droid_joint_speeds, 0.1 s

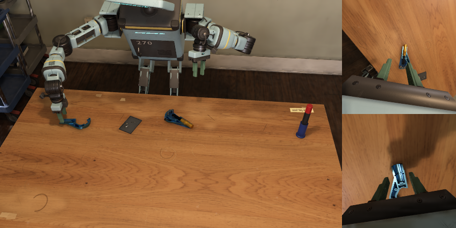R joints 116 46 -95 60 -88 81 -82, 627 -422 815, 0 0 -100, -99 -11 0, 54. L joints 113 62 -54 124 86 -107 106, 467 301 1032, 35 1 -94, 70 -67 26, 40. Torso joints 359. Base. Camera 1944 378 2157, -72 -11 -69, -12 99 -3

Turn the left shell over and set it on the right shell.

[-0.05, -0.02, 0.00, -0.03, -0.01, -0.05, -0.01, 0.51, 0.00, 0.00, 0.00, 0.00, 0.00, 0.00, 0.00, 0.64, 0.000, 0.000, 0.000, 0.00]
